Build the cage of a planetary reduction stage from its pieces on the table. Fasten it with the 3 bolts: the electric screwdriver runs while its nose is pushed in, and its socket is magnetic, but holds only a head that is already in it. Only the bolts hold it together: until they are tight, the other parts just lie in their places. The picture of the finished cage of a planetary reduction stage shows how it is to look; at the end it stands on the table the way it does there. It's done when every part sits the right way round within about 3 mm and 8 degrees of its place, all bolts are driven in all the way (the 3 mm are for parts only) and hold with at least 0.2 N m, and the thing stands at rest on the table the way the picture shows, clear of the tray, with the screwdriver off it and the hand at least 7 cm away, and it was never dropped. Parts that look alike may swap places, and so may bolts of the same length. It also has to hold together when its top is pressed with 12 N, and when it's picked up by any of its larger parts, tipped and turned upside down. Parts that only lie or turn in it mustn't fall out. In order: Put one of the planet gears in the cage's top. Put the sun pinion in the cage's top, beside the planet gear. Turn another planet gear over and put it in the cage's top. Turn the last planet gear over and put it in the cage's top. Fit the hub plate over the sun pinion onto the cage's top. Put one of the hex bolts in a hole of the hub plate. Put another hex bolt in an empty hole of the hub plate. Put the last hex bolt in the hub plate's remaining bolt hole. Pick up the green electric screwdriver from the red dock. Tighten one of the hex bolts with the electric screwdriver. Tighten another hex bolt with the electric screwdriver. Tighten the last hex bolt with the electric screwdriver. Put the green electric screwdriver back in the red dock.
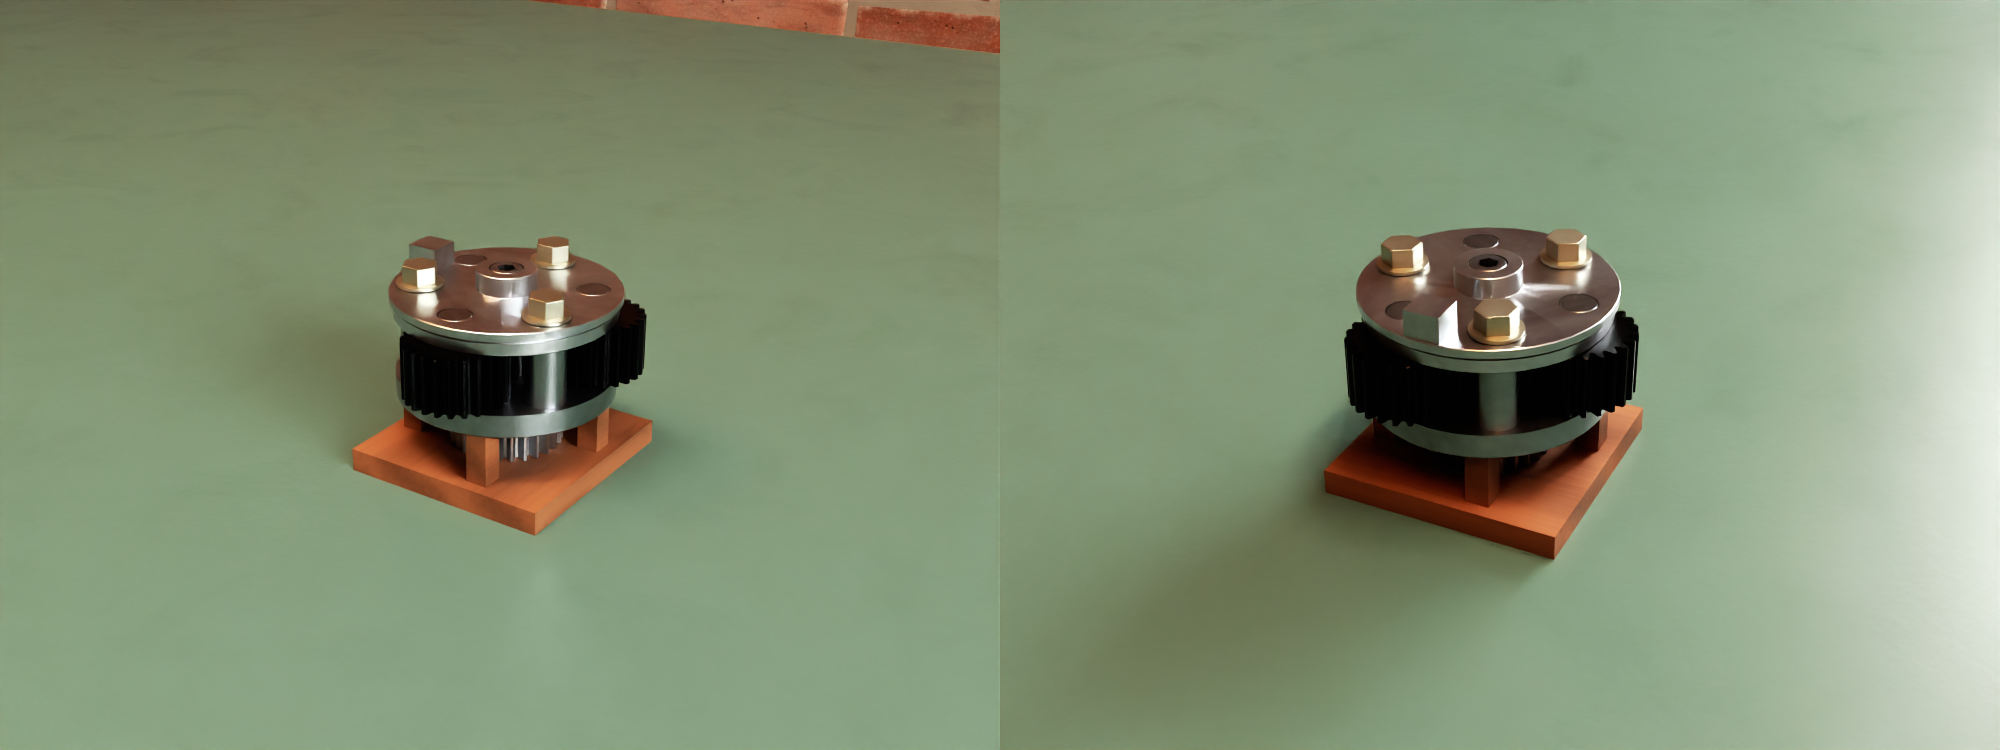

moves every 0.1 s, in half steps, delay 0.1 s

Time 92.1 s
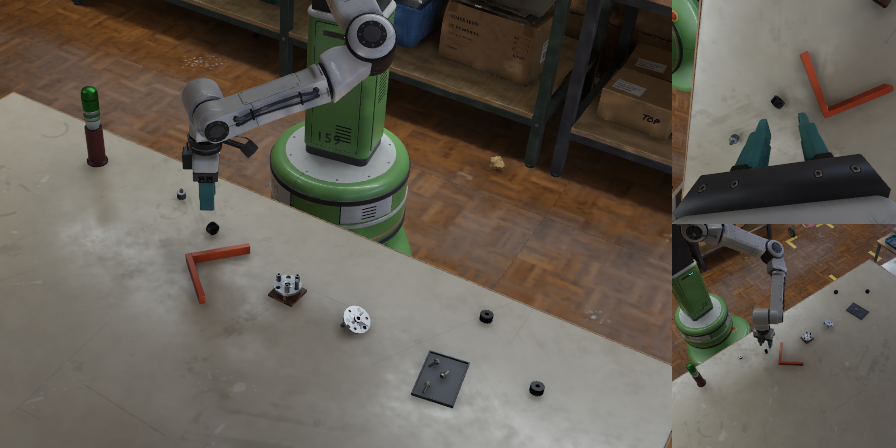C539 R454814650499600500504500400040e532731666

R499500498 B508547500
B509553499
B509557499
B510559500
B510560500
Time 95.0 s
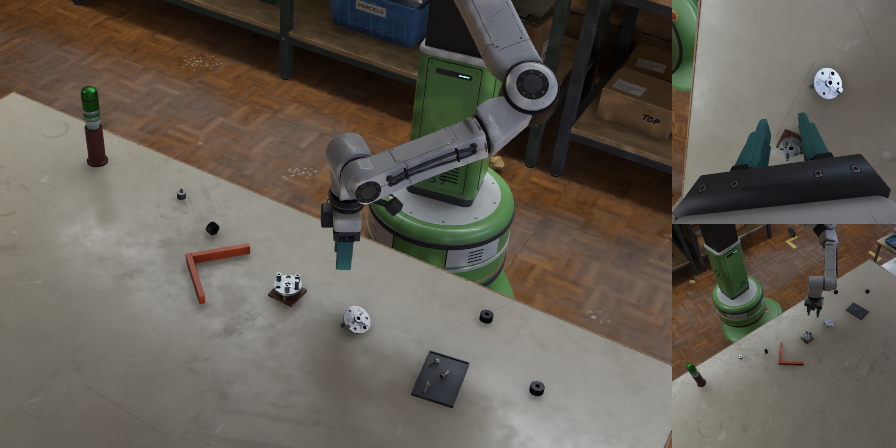C539 R519814610500600500504500400040e595725622

Re477436453
Re471438457
Re466438460
Re469446468
hold
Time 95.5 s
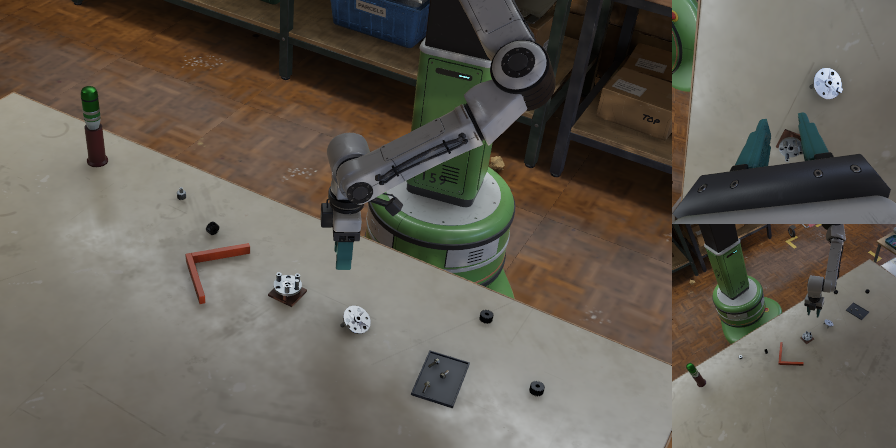C539 R519814610499600500504500400040e588709611

hold
hold
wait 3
R500500500500500500496
R495500504500494500500
R486500509500484500500
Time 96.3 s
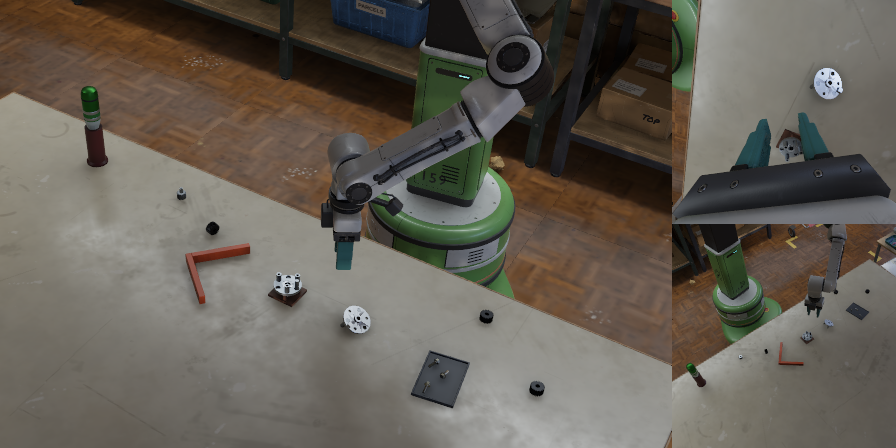C539 R519814610499600500506500400040e587709611

R474498517500468500506
R462498525500450500500e477524501
R452500532500438500500
R446500536500430500500
R445500539500426500500
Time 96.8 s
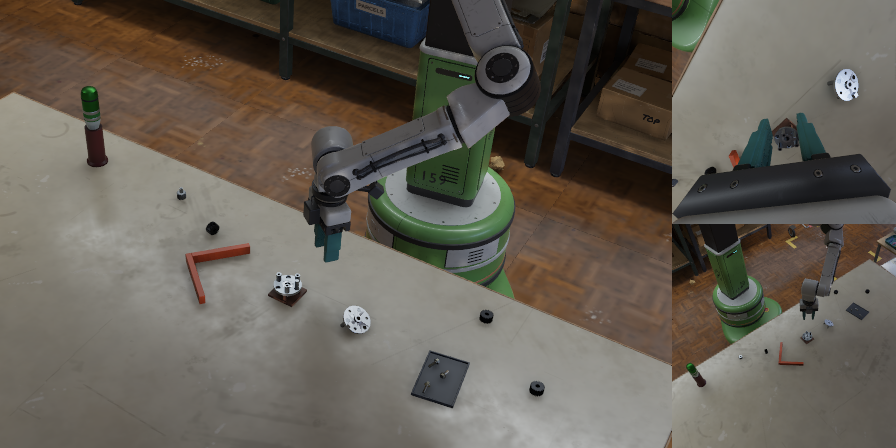C539 R508814617499600500549501413036e582716612

R445500539498424501500e466548513
R443502537497426503500
R442506535495426504500
R442506535493426504500e459554524
R443508539490426503500
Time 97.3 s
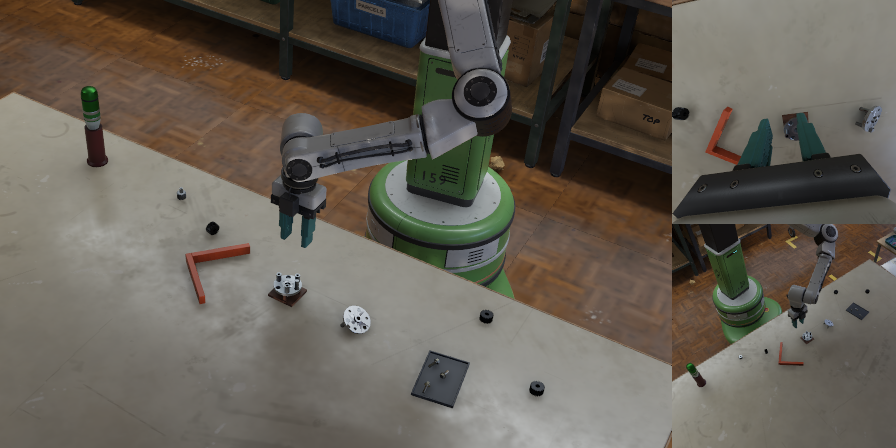C539 R493815626498600496593501463036e572730617

R444508541486428502500
R444510541482430502500
R441512540477432499500e421550536
R441512540473434496500
R437514541470440493500
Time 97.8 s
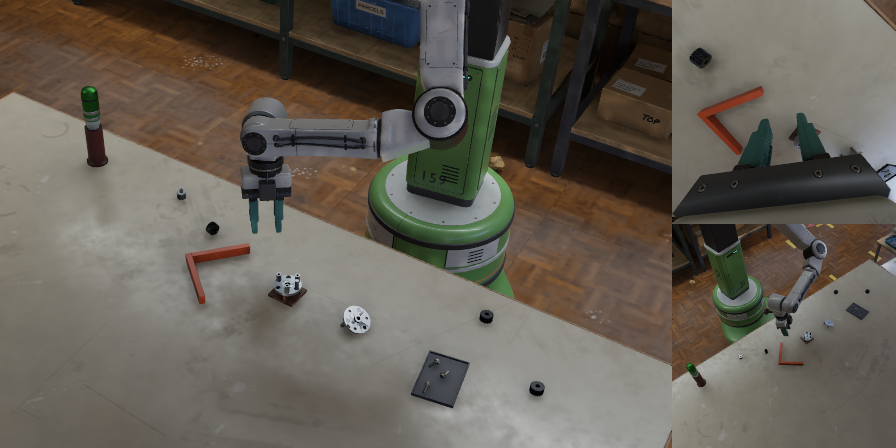C539 R478818636505598480597500524036e554744626

R438516543467446489500
R440518542464456484500
R446518540464468480500
R449520537466476479500
R450520535469482481500
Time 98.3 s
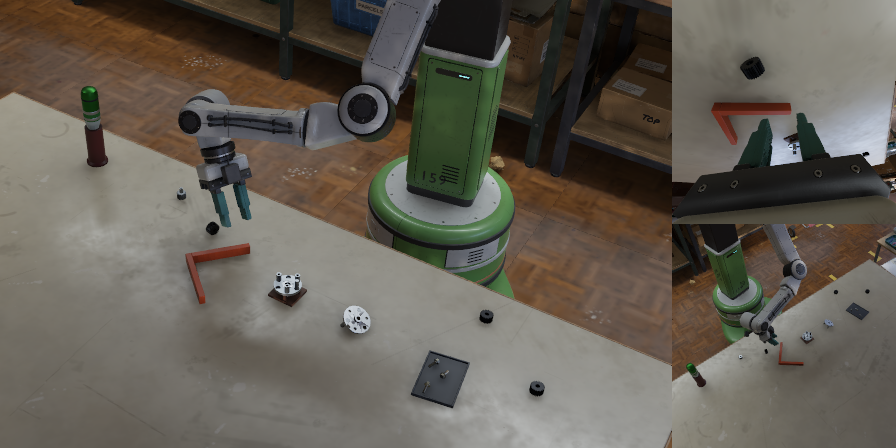C539 R464823647531585458581499558036e521750643

R452520532471486480500
R458522526477490482500
R468528519484492488500
R482528510490496495500
R493526504
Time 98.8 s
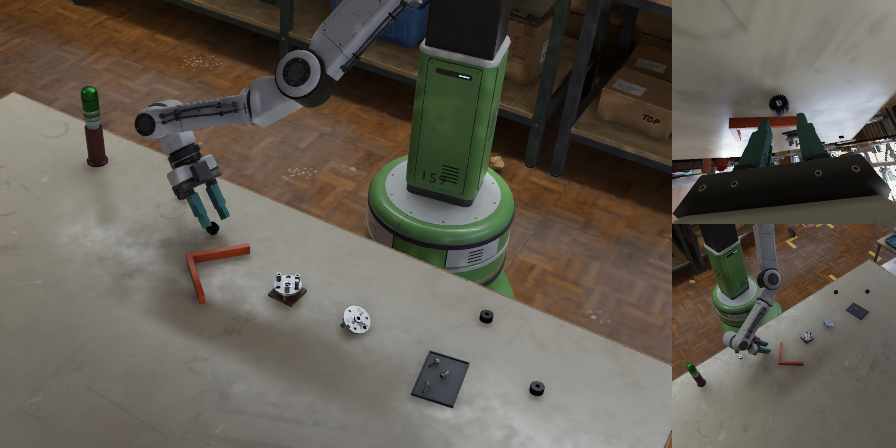C539 R455830653546571447575500566036e496745664

R498518501500500500500
R500510500
R498504501
hold
R500500500
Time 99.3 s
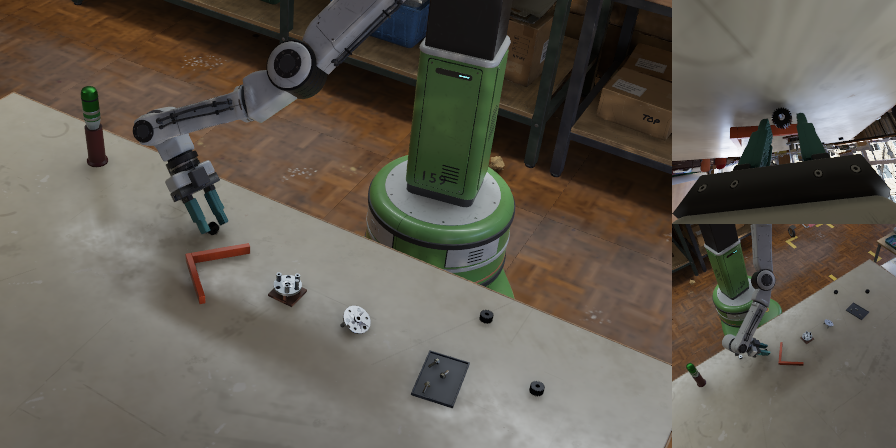C539 R454833653546571447575500566036e494744667

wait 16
R500500500500500500464
hold
hold
hold
hold
hold
